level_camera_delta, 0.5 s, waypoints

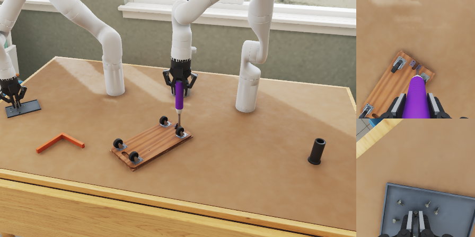R -752 832 1302, 0 100 0, 77 0 64, 6. L 8 659 1133, -4 100 -1, 98 3 -22, 36. Camera 868, 0 57 82, 100 0 0

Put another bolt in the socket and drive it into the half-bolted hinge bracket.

R523505503500506500498 L499499501500500500491
